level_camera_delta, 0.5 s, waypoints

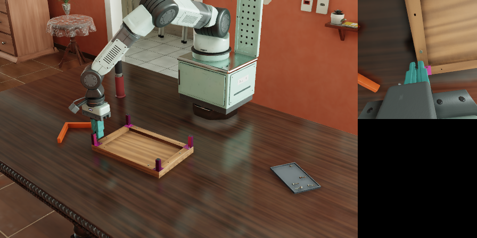R -298 765 1380, 0 100 0, 82 0 -58, 5. Camera 815, 0 46 89, 100 0 0

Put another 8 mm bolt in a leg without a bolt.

R500503492500498498501
